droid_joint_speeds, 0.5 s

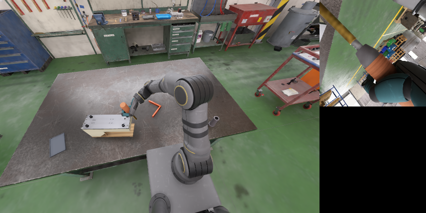R joints 1 26 19 107 61 83 132, 362 295 1071, 12 98 -18, -96 6 -26, 0, tips 30 55 86, 17 30 60, 5 29 59. Torso joints 586. Base. Camera 12 145 1549, 58 -12 -81, -20 -98 0

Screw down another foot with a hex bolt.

[0.00, 0.00, 0.00, 0.00, 0.00, 0.00, 0.02, 1.00, 0.000, 0.000, 0.000, 0.000, 0.000, 0.000, 0.000, 0.000, 0.000, 0.000, 0.000, 0.000, 0.000]
